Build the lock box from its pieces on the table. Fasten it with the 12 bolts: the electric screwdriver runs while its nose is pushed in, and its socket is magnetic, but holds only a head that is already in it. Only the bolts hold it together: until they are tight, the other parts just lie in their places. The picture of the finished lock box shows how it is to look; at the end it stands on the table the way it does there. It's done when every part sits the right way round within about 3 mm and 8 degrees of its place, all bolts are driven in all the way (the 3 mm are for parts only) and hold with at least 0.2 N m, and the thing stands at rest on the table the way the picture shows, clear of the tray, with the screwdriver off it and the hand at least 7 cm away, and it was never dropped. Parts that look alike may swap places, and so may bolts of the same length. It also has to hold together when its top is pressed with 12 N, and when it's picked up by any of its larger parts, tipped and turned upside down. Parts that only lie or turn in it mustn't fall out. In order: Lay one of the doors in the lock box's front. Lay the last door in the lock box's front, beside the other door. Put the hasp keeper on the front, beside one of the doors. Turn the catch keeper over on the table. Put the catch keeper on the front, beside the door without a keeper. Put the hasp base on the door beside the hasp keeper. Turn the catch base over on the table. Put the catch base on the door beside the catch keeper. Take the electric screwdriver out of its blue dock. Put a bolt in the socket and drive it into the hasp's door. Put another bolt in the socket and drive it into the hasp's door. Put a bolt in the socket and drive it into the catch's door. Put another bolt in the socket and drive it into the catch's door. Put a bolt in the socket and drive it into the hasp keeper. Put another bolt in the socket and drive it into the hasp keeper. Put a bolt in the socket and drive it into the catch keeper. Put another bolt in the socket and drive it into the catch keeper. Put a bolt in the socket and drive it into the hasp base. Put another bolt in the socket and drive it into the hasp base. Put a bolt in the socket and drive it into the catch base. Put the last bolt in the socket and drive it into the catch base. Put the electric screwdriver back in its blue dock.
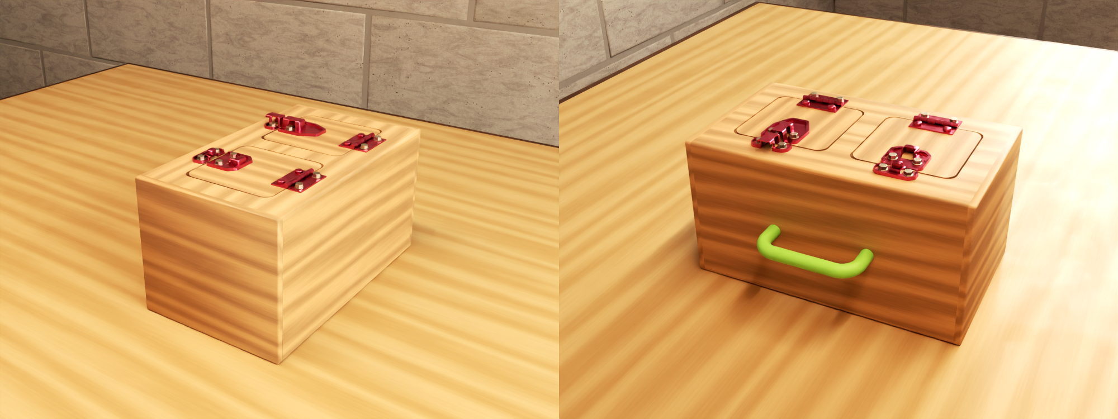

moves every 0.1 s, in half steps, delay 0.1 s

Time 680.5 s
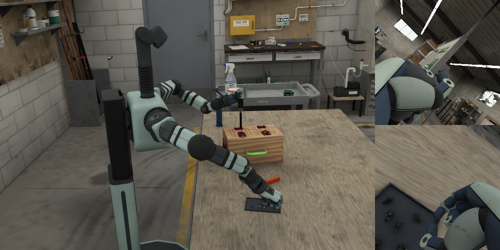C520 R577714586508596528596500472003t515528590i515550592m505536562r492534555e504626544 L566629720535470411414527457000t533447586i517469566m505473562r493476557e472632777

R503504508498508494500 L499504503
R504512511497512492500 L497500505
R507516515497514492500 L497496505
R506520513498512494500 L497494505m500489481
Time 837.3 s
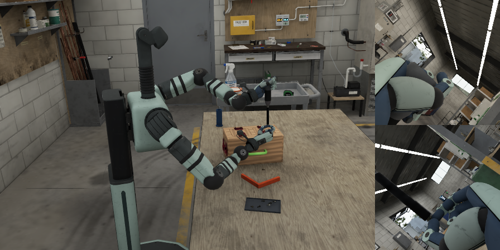C520 R588659676537463585589488456000t515534590i516545591m506538553r492536547e515682590 L597604669584470454460525412000t533447586i516470565m504473562r493475557e509606723

R493498498491500516500t500506496
R493496498491500516500
R494496500
hold
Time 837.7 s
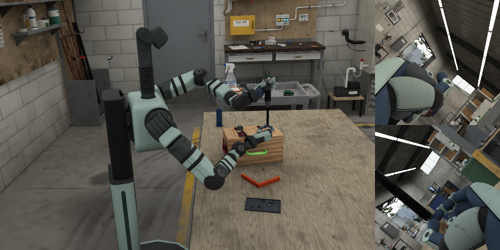C520 R588659675540472587590494457000t516534590i516545591m506538553r492536547e516680587 L597604668584470455461525411000t533447586i516470565m504473562r493475557e509606723

hold
Lm501489483
hold
hold
hold
hold
hold
hold
Li501494477
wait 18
Rt499506496 Li500493477
hold
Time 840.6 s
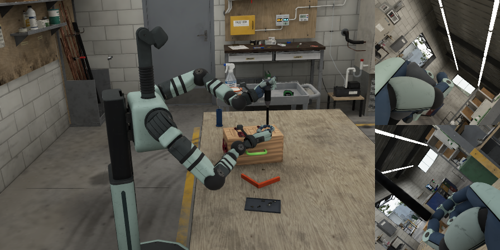C520 R588659675540473588590495457000t515534590i516545591m506538553r492536547e516680586 L597604668584470455461524411000t533447586i517470565m505473562r493475557e509606723

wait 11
Lr501488484
hold
Lm500489484
hold
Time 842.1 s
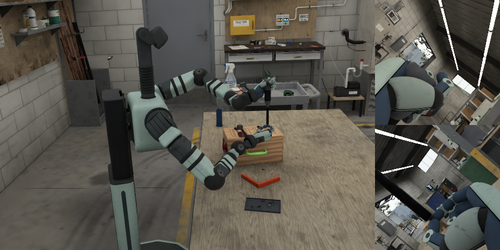C520 R588659675540473588590495457000t515534590i516545591m506538553r492536547e516680586 L597604668584470455461524411000t533447586i516470565m504473562r493475556e509606723

hold
Lr501488485
Rt501506497
hold
Li501494477
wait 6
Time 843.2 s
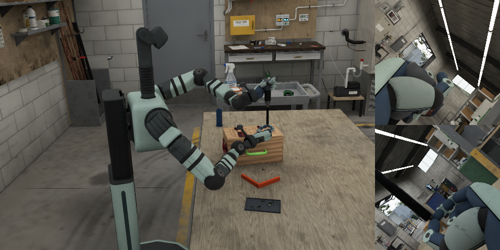C520 R588659675540473588590495457000t515534590i516545591m506538553r492536547e516680586 L597604668584470455461524411000t533447586i516470565m505473562r493475556e509606723

hold
hold
hold
hold
hold
hold
Lm501489483
hold
hold
hold
hold
hold
hold
Li500493477
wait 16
Lr501488486
hold
hold
hold
Li501494477
hold
hold
hold
hold
hold
hold
Lr501488485
hold
hold
hold
R496500501i501495497
Rt500503499i500498499
Rt500499500i500501500
hold
Ri500501500
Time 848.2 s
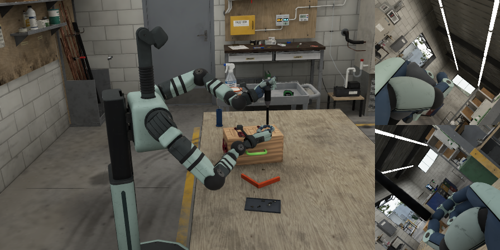C520 R588659675540473587590495457000t515534590i516546591m506538553r492536547e516680586 L597604668584470455461524411000t533447586i517470565m505473562r493475557e509606723

Rt500498500i500501500
Rt500497500i500502500
Rt500494500i499506500m500500501r500499501 Lm500489484
Ri499507500m500499505r500499504 Li500493477
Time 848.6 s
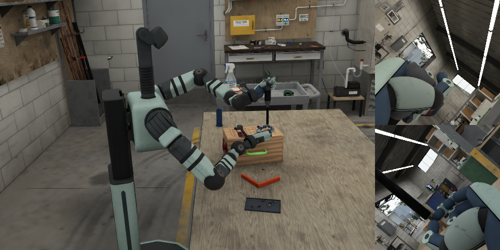C520 R588659675540473588590495457000t515531590i516548591m506538553r492536547e516680586 L597604668584470455461524411000t533447586i517470565m505473562r493475557e509606723

Rt500496501i499504501m500500505
Rm500500505r500499505
Rm500500505r500499504
Rr500499504
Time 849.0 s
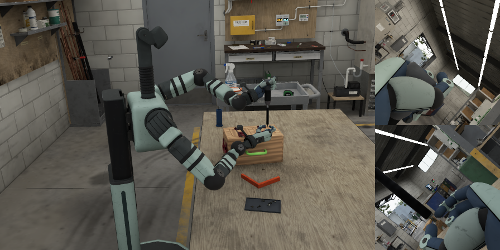C520 R588659675540473588590495457006t515527590i515553592m506537559r492534552e516680586 L597604668584470455461524411000t533447586i516470565m504473562r493475557e509606723

R496498499 L496496501
R495500497m500500501e493504498 L496494501
R492506490 L497492503501502502500
R488510483498500501500i500499500 L496490508501504502500
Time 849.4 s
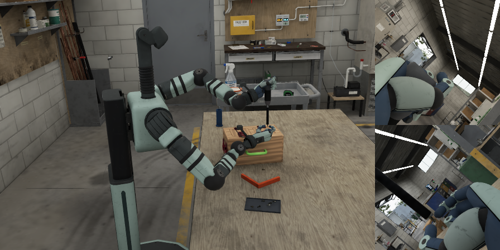C520 R587659675540473588590495457006t515526591i515553592m506537562r492534555e515680586 L597603668584470455461524411000t533447586i516470565m504473562r493475557e509606723

R484518472492502503500i500499499 L497494516500510500500
R480530458487506506500t500503498i501496498 L499502528500520500500
R475542449479510511500t500506497i501494497m500500498r500500498 L501516540502530499500
R470552441470514516500t500508497i501493497m500500497 L503532552500538500500
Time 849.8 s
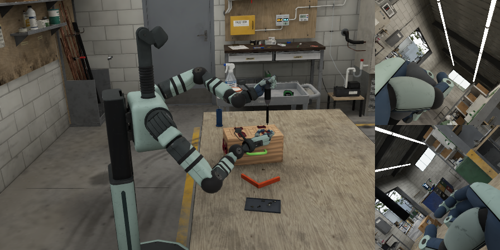C520 R584665667544481588589495455004t515528590i515551591m506537562r492534555e511679577 L597604672579470446451524416000t533447586i516470565m504473562r493475557e506603730

R466560437465518520500t501506498i501495498r500500497e470494447 L505540559500544500500
R466566436461520523500t500497502i499504502m499500500r500500499 L507546565501548502500
R467562433460520526500i499505503m500500502r500500502 L505546566501546502500m501489483
R466554429461518528500m500500502r500500503 L503546560500544500500
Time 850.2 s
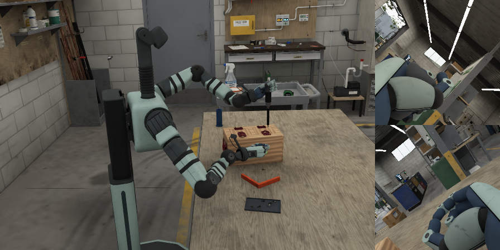C520 R579677655554507584584496446000t515533588i516546589m505537559r492534552e506678569 L598611682560470426430524433000t533447586i516470565m504473562r493475557e504604736

R468548422462520532500m500500502e477484463 L501542546500536500500
R471542415462520532500m500500502 L498534532502526499500
R474536410462520532500 L498522518502516499500
R475534407465520533500e490472465 L499514509502508499500
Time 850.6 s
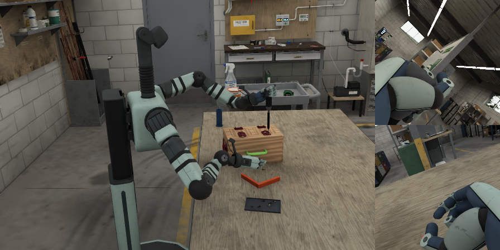C520 R572689638560542568576497435003t515528590i515551592m505537562r492534555e501674560 L599621692539470413415524453000t533447586i516470565m505473562r493475556e505614741

R477534406467520534500
R477534406468520536500e470488468 L498500501
R475534407468518538500
R473536408468518538500e475512494
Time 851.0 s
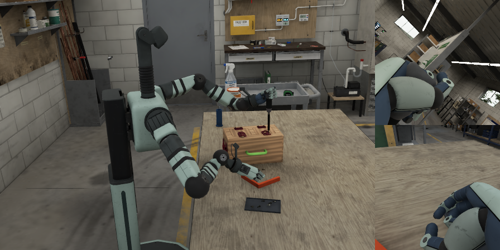C520 R568698617553571546567498426003t515528590i515551592m505536562r492534555e497669553 L599623693536470412413524457000t533447586i516470565m505473562r493475556e505617742

R475538413470518537500e504488494
R481536418473518534500
R482536434480514530500e508494499 Li501494477
R486530452485510524500
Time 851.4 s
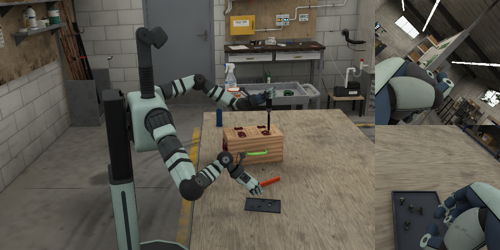C520 R562707598535591523557499418003t515528590i515551592m505536562r492534555e493669551 L599623693536470412413524456000t533447586i516470565m505473562r493475556e505617742

R490522472490506514500
R494516487496504506500
R495510497
Li501493478
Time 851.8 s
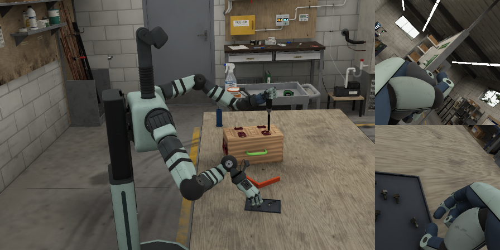C520 R560713590525596515553500415003t515528590i515551592m505536562r492534555e494669551 L599623693536470412413524456000t533447586i517470565m505473562r493475556e505617742

R498498501
Li501494477
hold
Li500493478m500489483
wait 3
Li501494477
hold
hold
Li500493478
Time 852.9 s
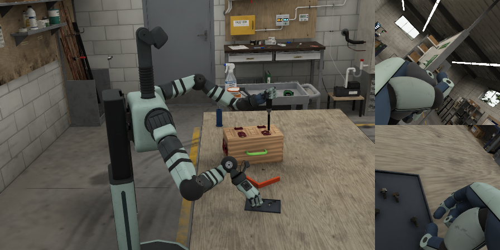C520 R560713590525596515553500415003t515528590i515551592m505536562r492534555e494669551 L599623693536470412413524456000t533447586i516470565m504473562r493475556e505617742

hold
hold
hold
Li501494477
hold
hold
hold
Li500493478
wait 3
Li501494477
hold
hold
L496498501
L498500501i500493478
L499504503m501489483
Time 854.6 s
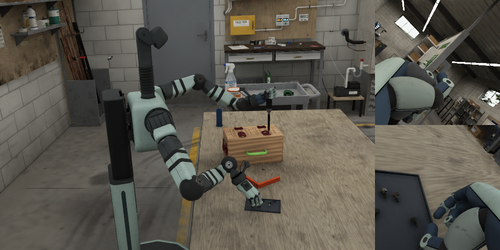C520 R560713590525596515553500415003t515528590i515551592m505536562r492534555e494669551 L599623693536470412413524456000t533447586i517470565m504473562r493475556e505617742

L500506500
L500508500
L500504500i501494477
L498502501
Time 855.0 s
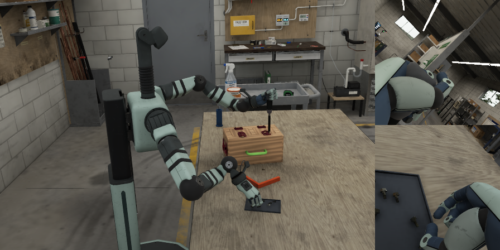C520 R560713590525596515553500415003t515528590i515551592m505536562r492534555e494669551 L600625693536470412413524456000t533447586i516470565m505473562r493475556e506619741

hold
hold
Li500493478
hold
hold
hold
Li501494477
hold
hold
Li500493478
hold
hold
hold
Li501494477
hold
hold
hold
Li500493478
hold
hold
Lm500489483
hold
hold
Li501494477
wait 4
Li500493478
hold
hold
hold
L494498500
L494500500
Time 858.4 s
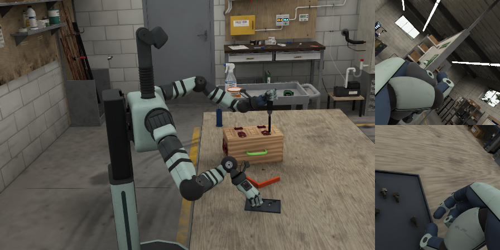C520 R560713590525596515553500415003t515528590i515551592m505536562r492534555e494669551 L600625693536470412413524456000t533447586i516470565m504473562r493475556e506619741

L496502499
L496504501
L496502501
L494500502
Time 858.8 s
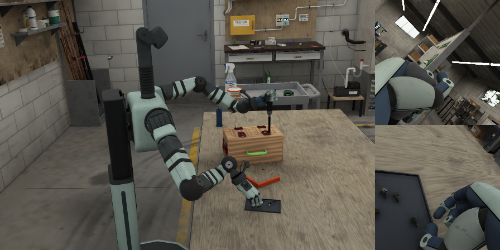C520 R560713590525596515553500415003t515528590i515551592m505536562r492534555e494669551 L600626692536470412413524456000t533447586i516470565m504473562r493475556e506620741

Li501494477
L496498501
Lr501488484
hold
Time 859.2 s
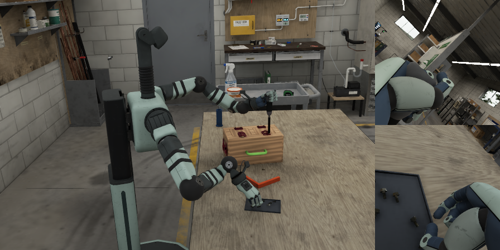C520 R560713590525596515553500415003t515528590i515551592m505536562r492534555e494669551 L599627693536470412413524456000t533447586i517470565m504473562r493475556e506620741

Li501493478
hold
hold
Lm501489484
Lr501488485
Li500493478
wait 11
Lm500489483
hold
hold
hold
hold
hold
hold
Lr500488486
Li501493478
hold
Lr501488486
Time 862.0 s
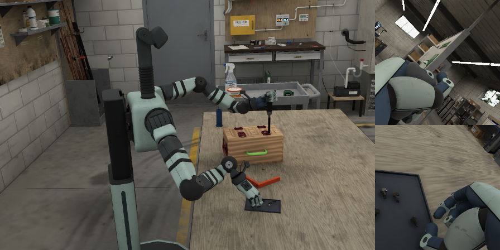C520 R560713590525596515553500415003t515528590i515551592m505536562r492534555e494669551 L599627693536470412413524456000t533447586i517470565m504473562r492475556e506620741

L496498501
L496500501500502500500
L496502499m501489483
L497504499
L497506499
L497508499
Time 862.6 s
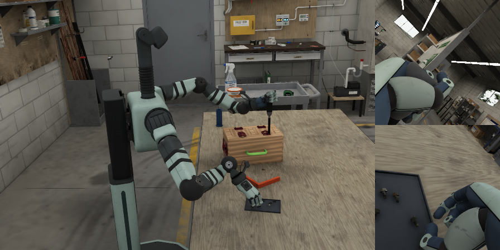C520 R560713590525596515553500415003t515528590i515551592m505536562r492534555e494669551 L599628692535470411413524457000t533447586i517470565m505473562r492475556e507621741

L499510498
L500512500
L500512500
hold
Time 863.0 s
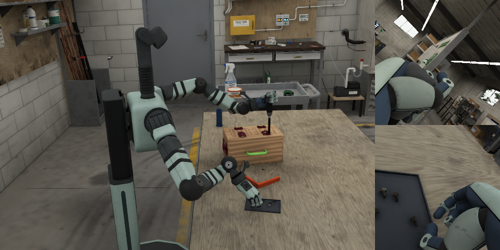C520 R560713590525596515553500415003t515528590i515551592m505536562r492534555e494669551 L600628692535470411413525457000t533447586i517470565m505473562r492475556e507621740

L498510501
hold
L496512501
L498512501498500501500
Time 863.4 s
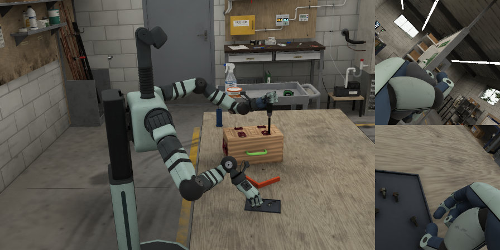C520 R560713590525596515553500415003t515528590i515551592m505536562r492534555e494669551 L600628692535471411413525457000t533447586i517470565m505473562r492475556e507621740

Li500494477
hold
Li500493478
hold
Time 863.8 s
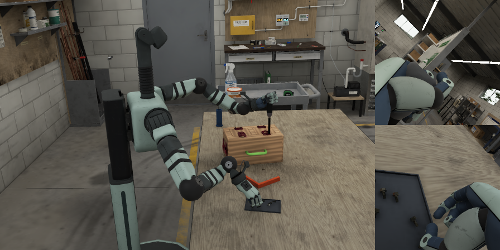C520 R560713590525596515553500415003t515528590i515551592m505536562r492534555e494669551 L600629692535471411413525457000t533447586i516470565m505473562r492475556e507622740

L497510503
Li501494477
L498510501
L498510501
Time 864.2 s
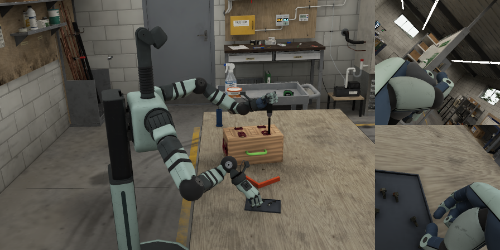C520 R560713590525596515553500415003t515528590i515551592m505536562r492534555e494669551 L600629692535471411413524457000t533447586i516470565m505473562r492475556e507622740

hold
Li500493478
L498510501
L498512501m500489483
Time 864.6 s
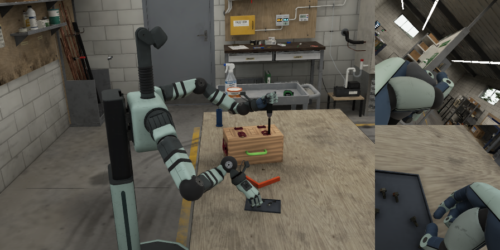C520 R560713590525596515553500415003t515528590i515551592m505536562r492534555e494669551 L600629692535471411413525457000t533447586i517470565m505473562r492475556e507622740

hold
hold
L499510503
L497510503i501494477
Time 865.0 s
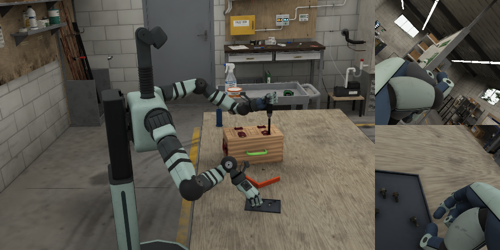C520 R560713590525596515553500415003t515528590i515551592m505536562r492534555e494669551 L600629692535471411413525457000t533447586i516470565m504473562r492475556e507622740

hold
hold
L498510501r502488485
Li500493478
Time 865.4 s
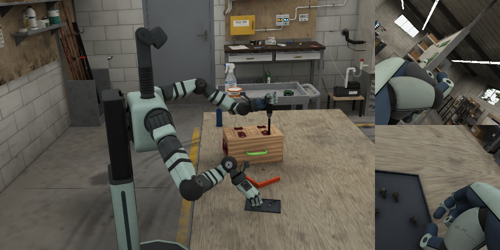C520 R560713590525596515553500415003t515528590i515551592m505536562r492534555e494669551 L599629692535471411413524457000t533447586i517470565m505473562r492475556e507622740

hold
Lr501488485
hold
hold
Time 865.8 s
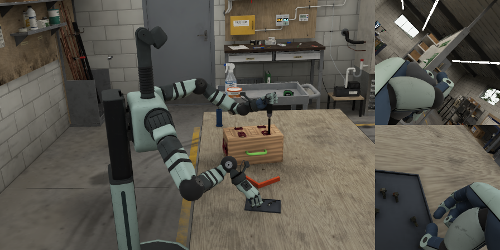C520 R560713590525596515553500415003t515528590i515551592m505536562r492534555e494669551 L600630692536471411413525457000t533447586i516470565m504473562r493475556e507622740

Li501494477
hold
hold
Li500493478
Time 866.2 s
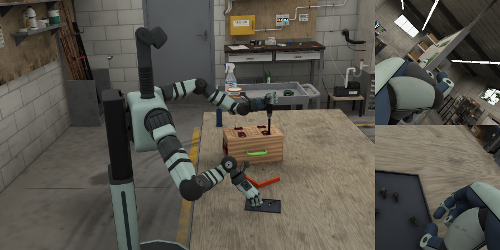C520 R560713590525596515553500415003t515528590i515551592m505536562r492534555e494669551 L600630692535471411413525457000t533447586i517470565m505473562r493475556e507622740

hold
hold
hold
Li501494477
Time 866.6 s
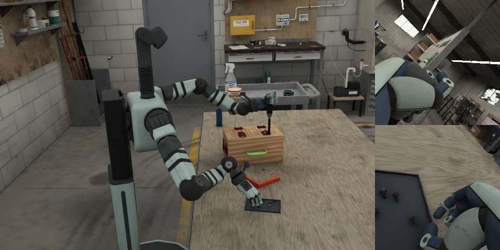C520 R560713590525596515553500415003t515528590i515551592m505536562r492534555e494669551 L600630692535471411413525457000t533447586i516470565m504473562r493475556e507622740

hold
hold
Li500493478
Lr500488485
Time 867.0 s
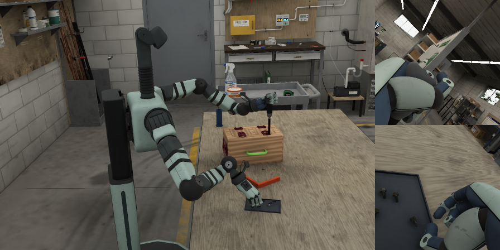C520 R560713590525596515553500415003t515528590i515551592m505536562r492534555e494669551 L600630692535471411413525457000t533447586i517470565m505473562r493475556e507622740

hold
hold
Li500494477
hold
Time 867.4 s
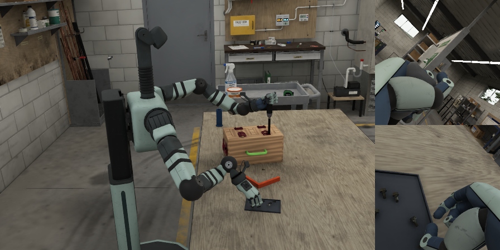C520 R560713590525596515553500415003t515528590i515551592m505536562r492534555e494669551 L600630692535471411413525457000t533447586i516470565m504473562r492475556e507622740

hold
Li501493478
hold
Lr501488485
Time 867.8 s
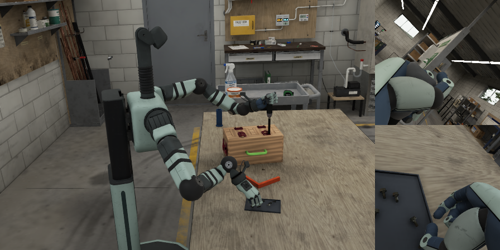C520 R560713590525596515553500415003t515528590i515551592m505536562r492534555e494669551 L600630692535471411413525457000t533447586i516470565m504473562r492475556e507622740

hold
hold
Li500494477
Li500493478
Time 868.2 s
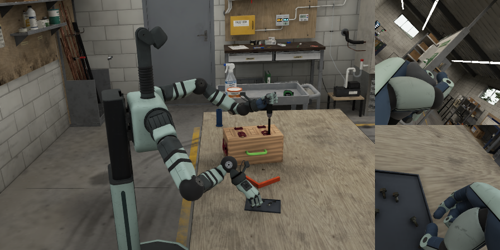C520 R560713590525596515553500415003t515528590i515551592m505536562r492534555e494669551 L600630692535471411413525457000t533447586i517470565m504473562r492475556e507622740

hold
hold
hold
Li501494477
